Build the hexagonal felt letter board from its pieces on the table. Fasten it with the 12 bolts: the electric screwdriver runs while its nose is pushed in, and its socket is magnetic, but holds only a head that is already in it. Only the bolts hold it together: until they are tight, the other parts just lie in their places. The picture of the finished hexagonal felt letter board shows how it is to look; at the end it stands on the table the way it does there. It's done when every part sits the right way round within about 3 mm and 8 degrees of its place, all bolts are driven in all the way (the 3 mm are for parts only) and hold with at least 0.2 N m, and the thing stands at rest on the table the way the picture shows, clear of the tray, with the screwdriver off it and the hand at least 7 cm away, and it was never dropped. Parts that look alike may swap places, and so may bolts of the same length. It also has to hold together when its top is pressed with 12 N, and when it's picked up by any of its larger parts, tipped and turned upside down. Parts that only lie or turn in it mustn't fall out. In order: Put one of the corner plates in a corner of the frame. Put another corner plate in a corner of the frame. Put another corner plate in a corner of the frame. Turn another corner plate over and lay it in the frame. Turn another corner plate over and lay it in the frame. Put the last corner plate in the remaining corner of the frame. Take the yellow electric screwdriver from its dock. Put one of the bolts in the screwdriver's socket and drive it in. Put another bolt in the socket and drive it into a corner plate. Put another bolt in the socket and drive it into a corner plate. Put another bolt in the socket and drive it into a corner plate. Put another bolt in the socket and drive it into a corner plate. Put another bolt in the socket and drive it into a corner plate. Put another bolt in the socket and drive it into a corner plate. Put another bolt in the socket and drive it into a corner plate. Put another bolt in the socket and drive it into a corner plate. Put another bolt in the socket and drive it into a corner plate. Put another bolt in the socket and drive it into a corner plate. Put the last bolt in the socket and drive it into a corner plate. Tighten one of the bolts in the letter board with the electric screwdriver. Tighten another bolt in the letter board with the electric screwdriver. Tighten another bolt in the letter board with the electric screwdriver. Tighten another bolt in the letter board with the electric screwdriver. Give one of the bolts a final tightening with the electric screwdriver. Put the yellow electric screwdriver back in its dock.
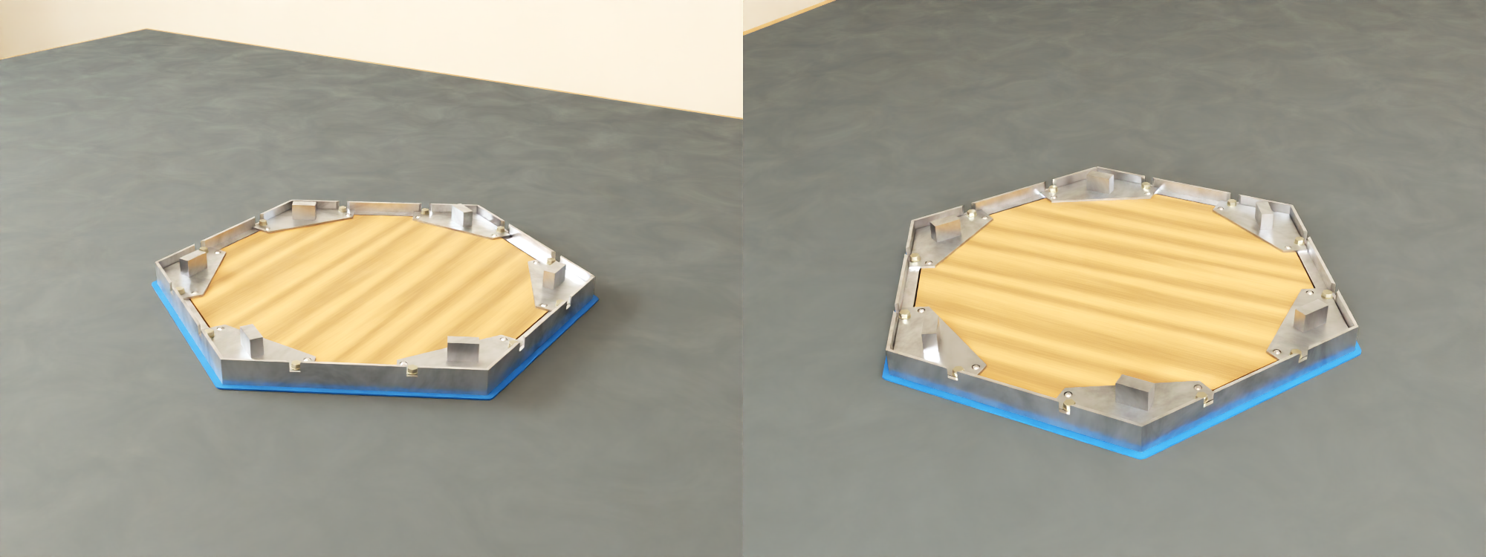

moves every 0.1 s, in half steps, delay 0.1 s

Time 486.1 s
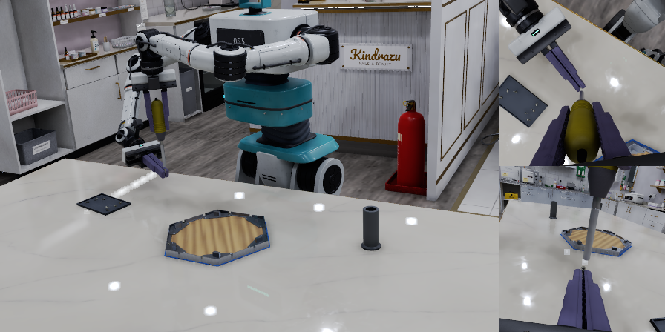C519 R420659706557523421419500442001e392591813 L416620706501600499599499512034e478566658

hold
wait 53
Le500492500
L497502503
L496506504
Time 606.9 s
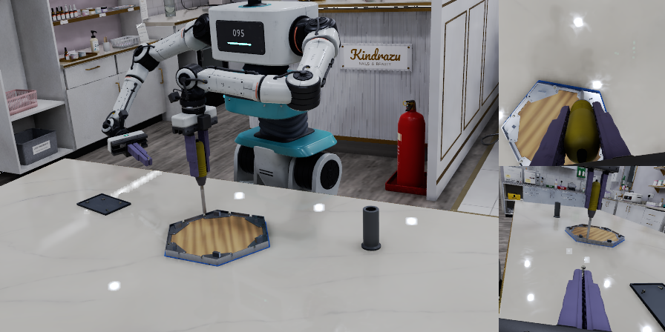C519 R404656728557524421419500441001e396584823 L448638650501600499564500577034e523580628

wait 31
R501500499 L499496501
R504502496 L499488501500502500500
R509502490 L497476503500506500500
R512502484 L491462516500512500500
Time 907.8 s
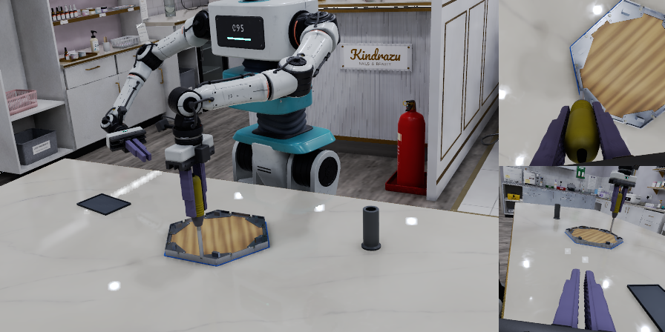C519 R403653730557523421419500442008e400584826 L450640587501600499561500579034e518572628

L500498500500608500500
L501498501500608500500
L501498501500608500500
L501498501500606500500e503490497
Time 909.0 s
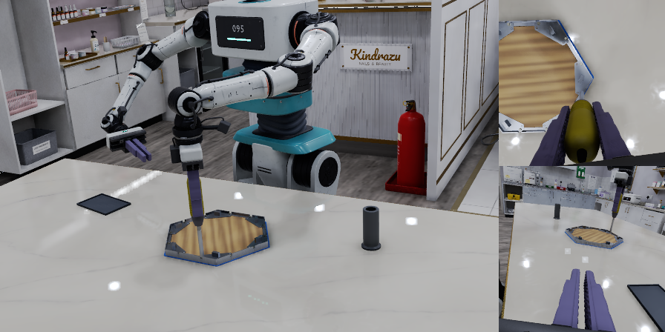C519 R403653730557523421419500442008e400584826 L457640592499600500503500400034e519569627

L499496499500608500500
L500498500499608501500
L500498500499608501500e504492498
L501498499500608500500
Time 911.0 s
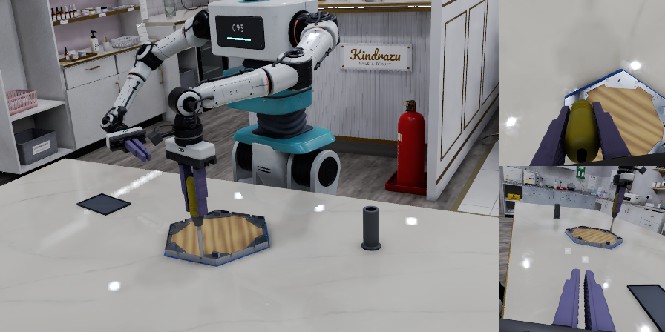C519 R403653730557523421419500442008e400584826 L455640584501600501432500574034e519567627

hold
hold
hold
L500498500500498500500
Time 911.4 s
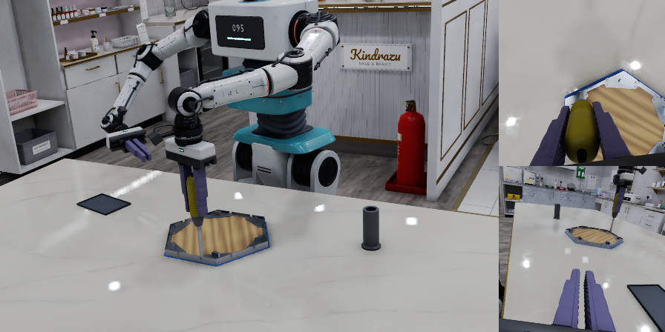C519 R403653730557523421419500442008e400584826 L455640584501600501432500574034e519567627

L500498500500478500500
L500498500500454500500
L500496500500426500500e501496499
L500496500500404500500
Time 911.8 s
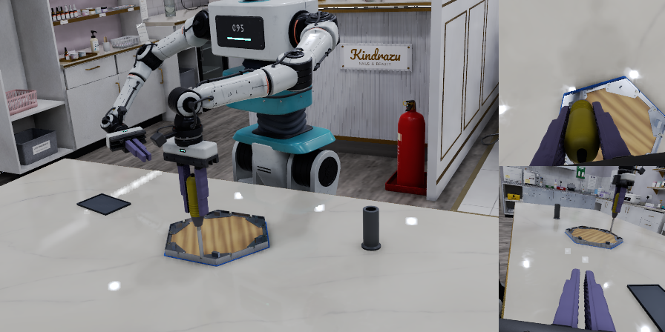C519 R403653730557523421419500442008e400584826 L456640585501600501417500555034e519568627

L501496501500394500500
L501498501500392500500
L501498501499392499500e500498500
L501498501499392499500
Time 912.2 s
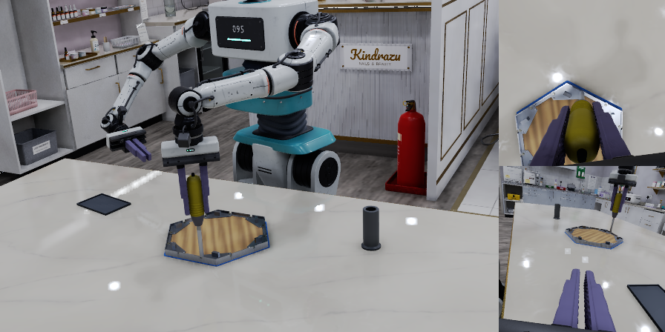C519 R403653730557523421419500442008e400584826 L458640587499600501402500478034e519568627

L499498501500394500500
L501500501500392500500
L501498501500392500500
L500498500500392500500e500498500
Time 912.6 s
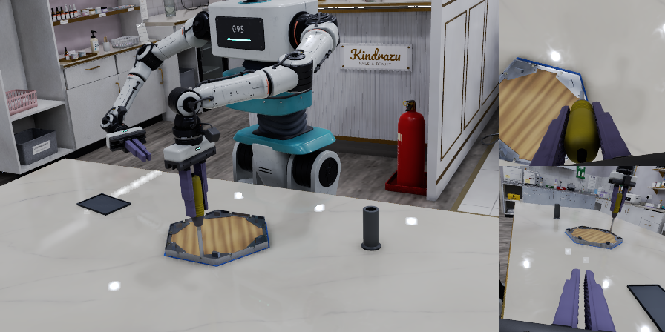C519 R403653730557523421419500442008e400584826 L458640591499600500449499414034e519569627

L500498500500392500500
L500496500500392500500
L499498501500392500500
L499498501500392500500e499500501
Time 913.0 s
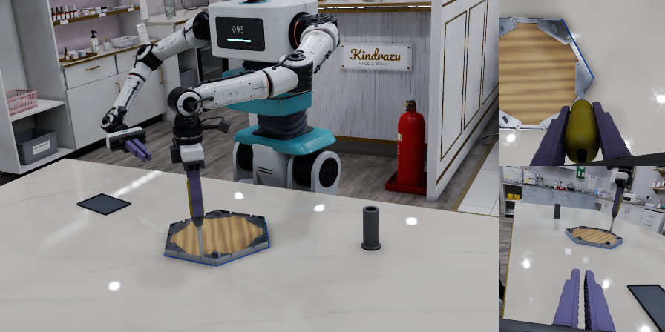C519 R403653730557523421419500442008e400584826 L456640593499600499528499404034e519569627

L499498501500394500500
L500498500500394500500
L500498500500392500500
L500498500500392500500e501500501
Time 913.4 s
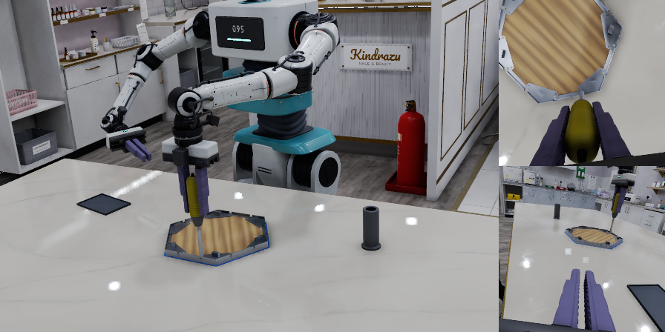C519 R403653730557523421419500442008e400584826 L452640592500600499589499454034e518570627

L500496500500392500500
L500496500500392500500
L500498500499392501500
L500498500499392501500e504502498
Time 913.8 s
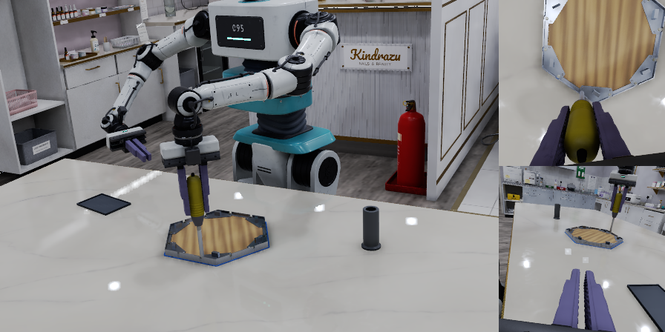C519 R403653730557523421419500442008e400584826 L450640590501600499594499534034e518571628

L500498500500392500500
L499498499500392500500
L500500500500392500500
L500498500500396500500e503502500
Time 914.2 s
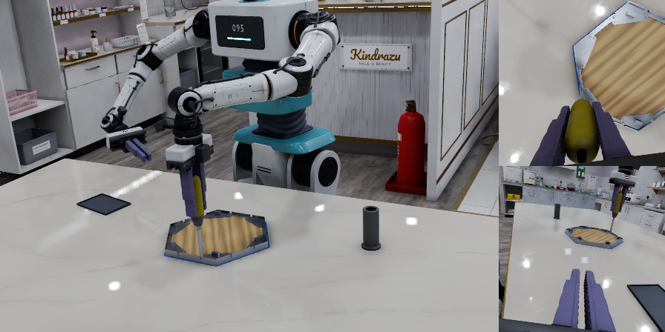C519 R403653730557523421419500442008e400584826 L451640586501600500539500592034e518572628

L500498500500416500500
L501496499499440501500
L500498500499466501500
hold
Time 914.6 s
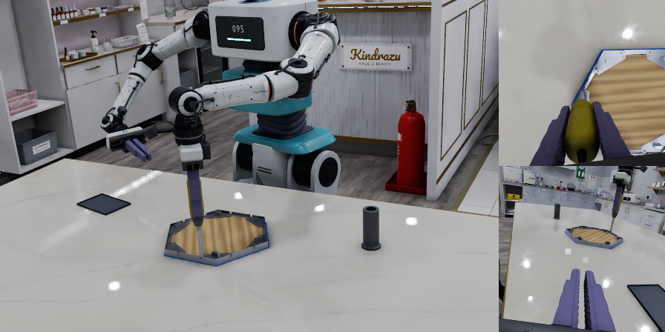C519 R403653730557523421419500442008e400584826 L453640585501600500484500599034e519573628

hold
hold
L500496500499500499500
hold
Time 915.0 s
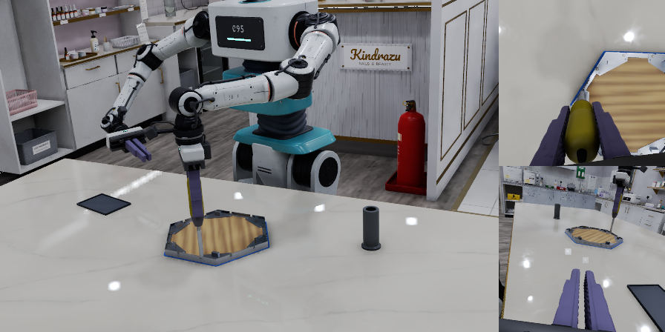C519 R403653730557523421419500442008e400584826 L453640585501600500482500598034e519573628

L501498499
hold
hold
hold
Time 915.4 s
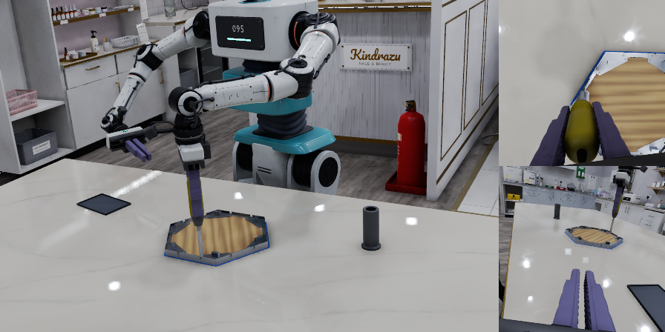C519 R403653730557523421419500442008e400584826 L453640585501600500482500598034e519573628

hold
hold
hold
hold
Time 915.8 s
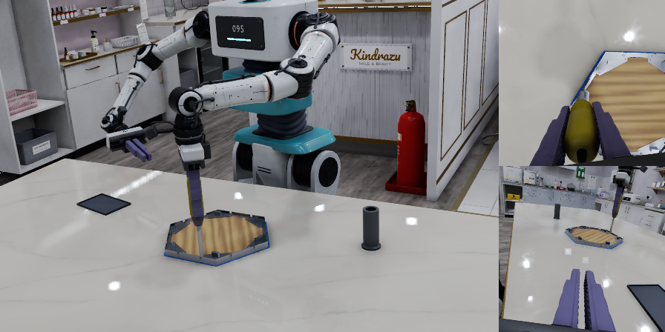C519 R403653730557523421419500442008e400584826 L453640585501600500482500598034e519573628

hold
hold
hold
hold
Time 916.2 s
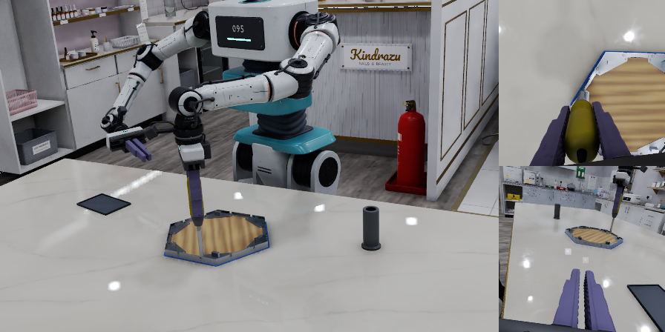C519 R403653730557523421419500442008e400584826 L453640585501600500482500598034e519573628

hold
hold
hold
hold
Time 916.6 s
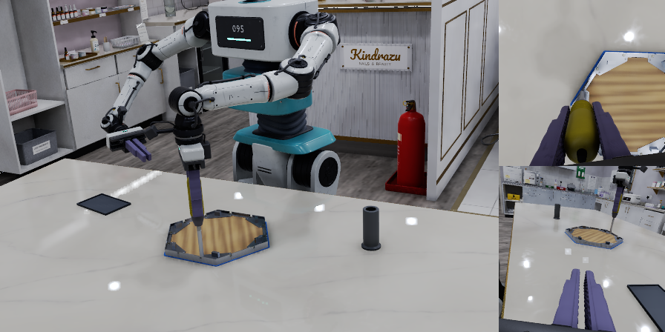C519 R403653730557523421419500442008e400584826 L453640585501600500482500598034e519573628

hold
hold
hold
hold
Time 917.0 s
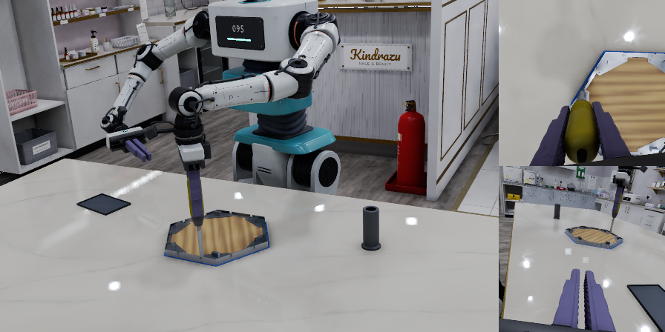C519 R403653730557523421419500442008e400584826 L453640585501600500482500598034e519573628

L500498500
hold
hold
hold
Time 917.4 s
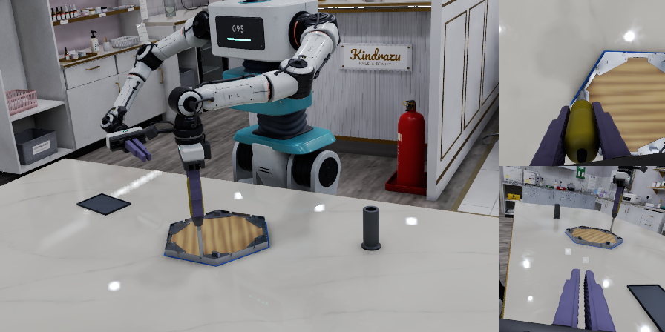C519 R403653730557523421419500442008e400584826 L453640585501600500482500598034e519573628

hold
hold
hold
hold
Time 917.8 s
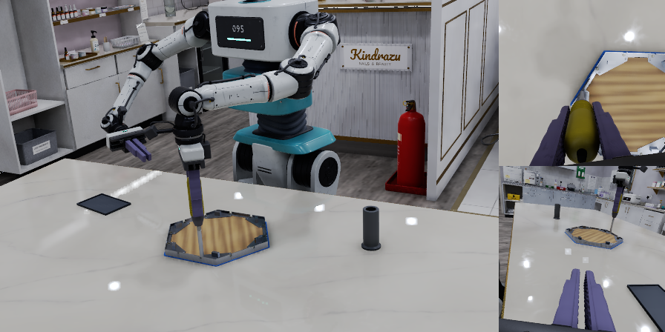C519 R403653730557523421419500442008e400584826 L453640585501600500482500598034e519573628

hold
hold
hold
hold
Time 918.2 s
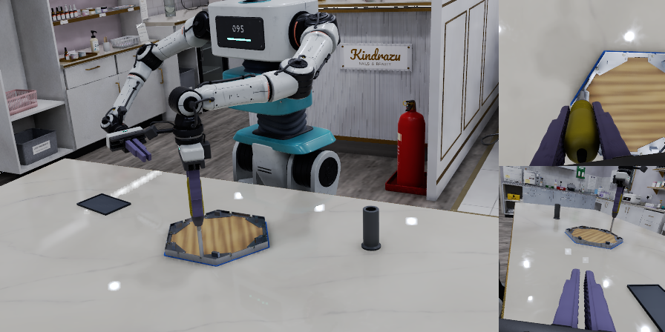C519 R403653730557523421419500442008e400584826 L453640585501600500482500598034e519573628

hold
hold
hold
hold
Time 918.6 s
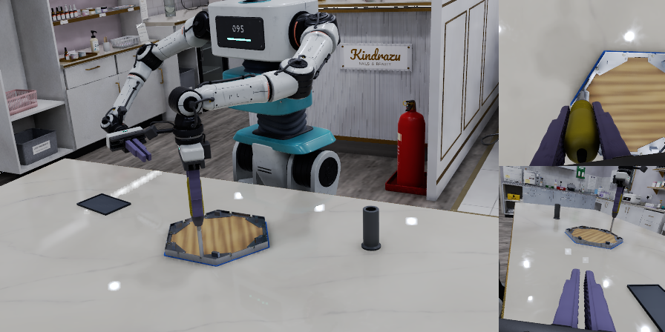C519 R403653730557523421419500442008e400584826 L453640585501600500482500598034e519573628

hold
hold
hold
hold
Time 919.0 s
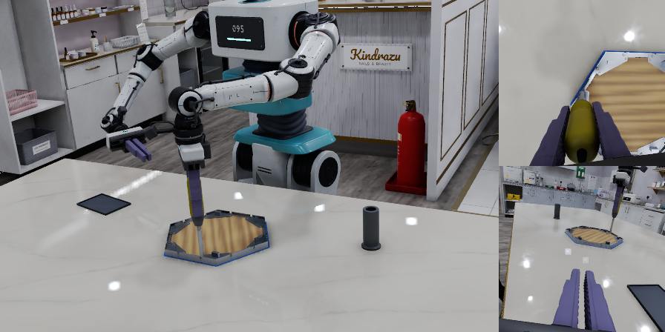C519 R403653730557523421419500442008e400584826 L453640585501600500482500598034e519573628

L499498499
L499496499
L499492499
L499490499
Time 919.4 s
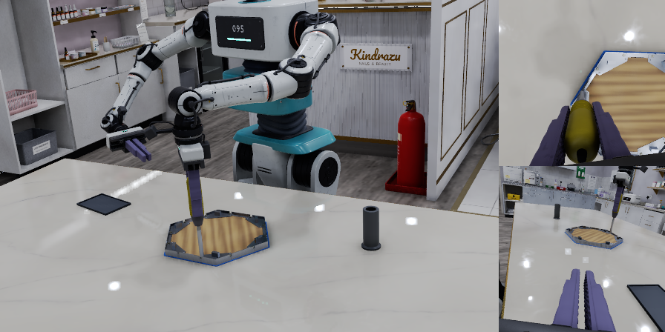C519 R403653730557523421419500442008e400584826 L453639585501600500482500598034e518573628

L500490500
L500490503
L499492501
hold
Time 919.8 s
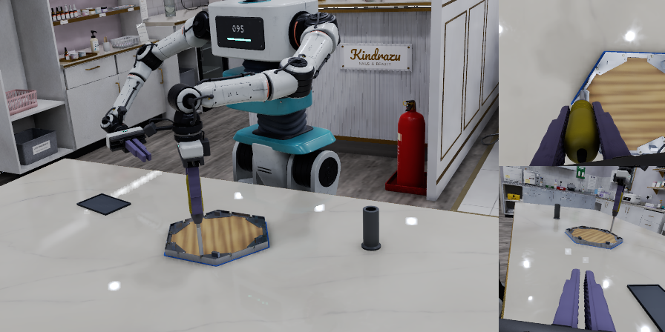C519 R403653730557523421419500442008e400584826 L452638585501600500482501598034e519572628

hold
hold
hold
hold
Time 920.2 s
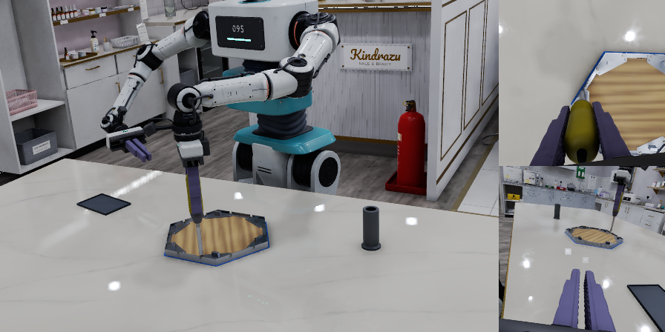C519 R403653730557523421419500442008e400584826 L452638585501600500482500598034e518572628

hold
hold
hold
hold
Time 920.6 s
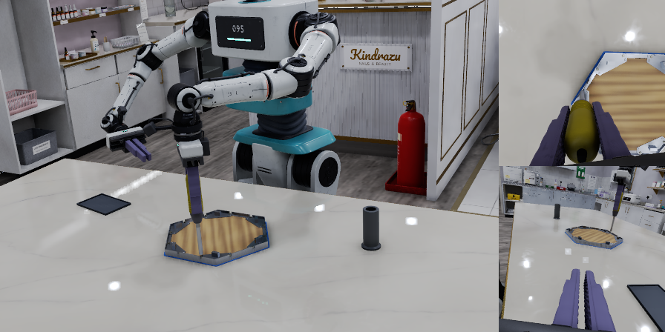C519 R403653730557523421419500442008e400584826 L452638585501600500482500598034e519572628

hold
hold
hold
hold
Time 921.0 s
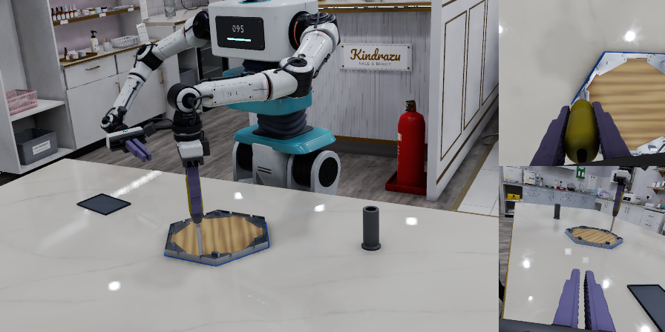C519 R403653730557523421419500442008e400584826 L452638585501600500482500598034e519572628

hold
hold
hold
L500496500
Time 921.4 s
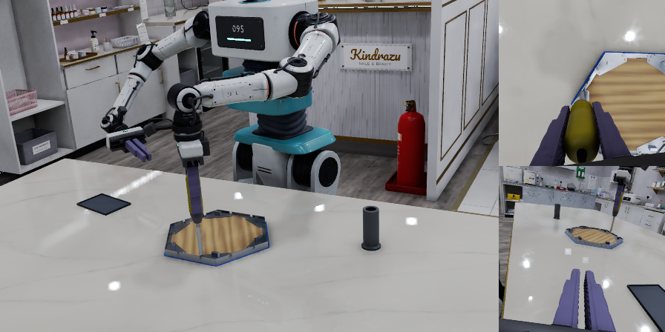C519 R403653730557523421419500442008e400584826 L452638585501600500482500598034e519572628

hold
hold
hold
hold
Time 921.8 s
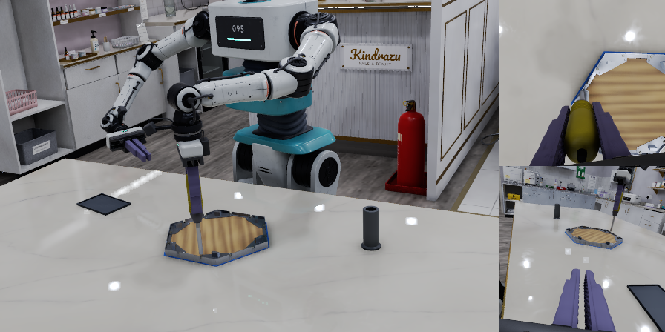C519 R403653730557523421419500442008e400584826 L452637585501600500482500598034e518572628

hold
hold
hold
hold
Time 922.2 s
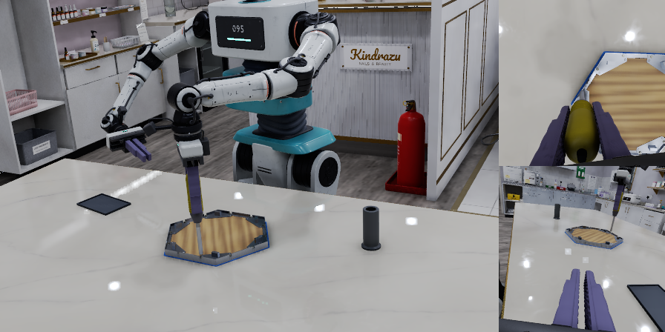C519 R403653730557523421419500442008e400584826 L452637585501600500482500598034e518572628

hold
hold
hold
hold
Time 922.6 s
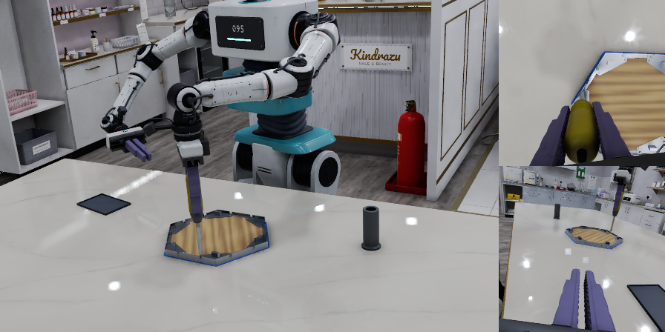C519 R403653730557523421419500442008e400584826 L452637585501600500482500598034e518572628

hold
hold
hold
hold
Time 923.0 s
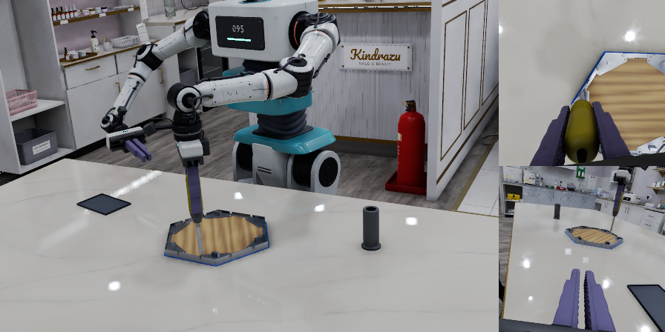C519 R403653730557523421419500442008e400584826 L452637585501600500482500598034e518572628

hold
hold
hold
hold
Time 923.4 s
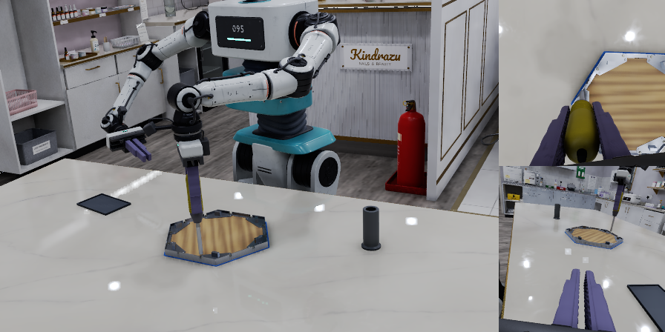C519 R403653730557523421419500442008e400584826 L452637585501600500482500598034e518572628

hold
hold
hold
hold
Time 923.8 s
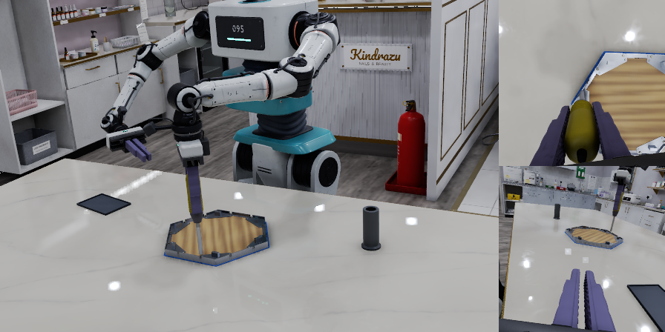C519 R403653730557523421419500442008e400584826 L452637585501600500482500598034e518572628

hold
hold
hold
hold
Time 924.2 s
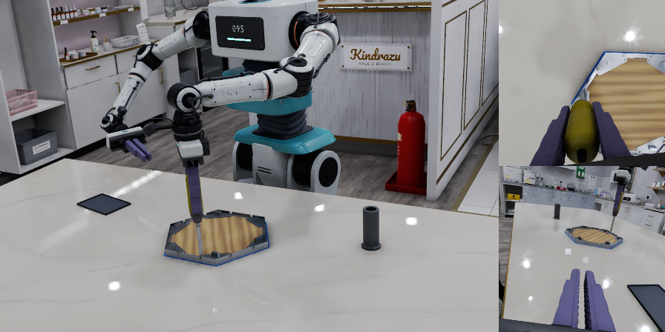C519 R403653730557523421419500442008e400584826 L452637585501600500482500598034e518572628

hold
hold
hold
hold
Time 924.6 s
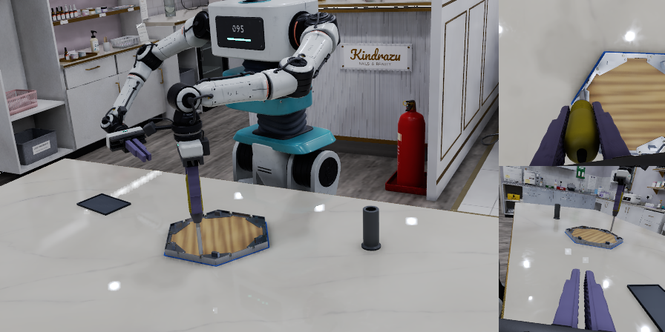C519 R403653730557523421419500442008e400584826 L452637585501600500482500598034e518572628

hold
hold
hold
hold
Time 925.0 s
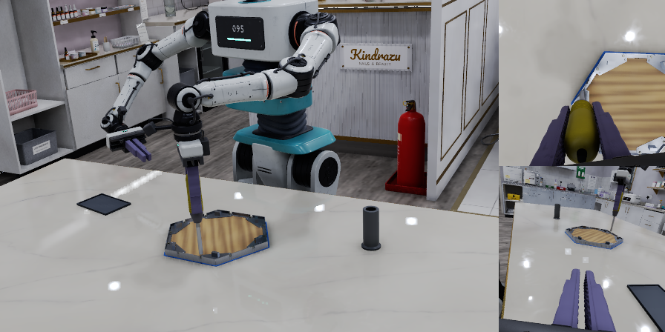C519 R403653730557523421419500442008e400584826 L452637585501600500482500598034e518572628

hold
hold
hold
hold
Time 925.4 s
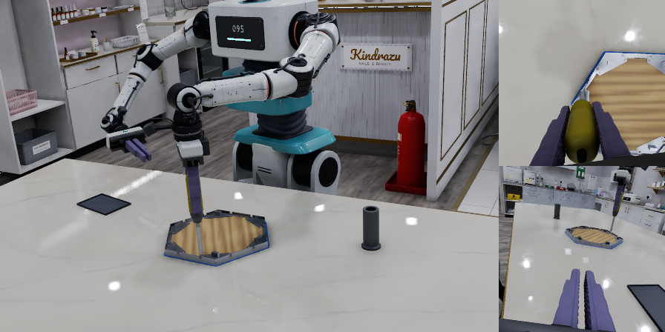C519 R403653730557523421419500442008e400584826 L452637585501600500482500598034e518572628

hold
hold
hold
hold
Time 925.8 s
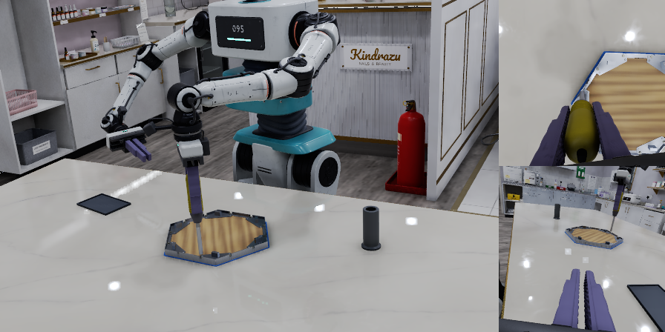C519 R403653730557523421419500442008e400584826 L452637585501600500482500598034e518572628

hold
hold
hold
hold
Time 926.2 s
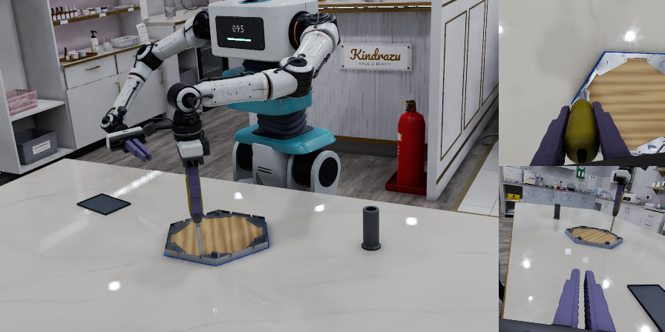C519 R403653730557523421419500442008e400584826 L452637585501600500482500598034e518572628

hold
hold
hold
hold
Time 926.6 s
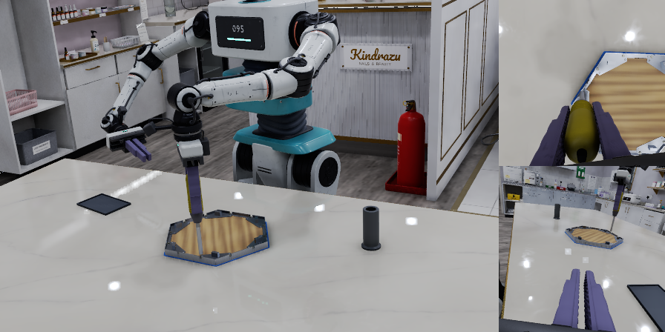C519 R403653730557523421419500442008e400584826 L452637585501600500482500598034e518572628

hold
hold
hold
hold
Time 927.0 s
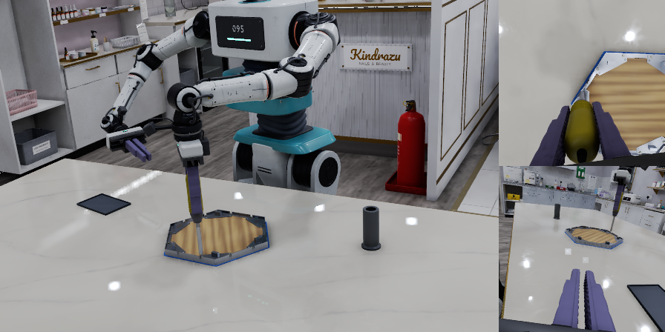C519 R403653730557523421419500442008e400584826 L452637585501600500482500598034e518572628

hold
L500496500
L500488500500502500500
L497476503500506500500
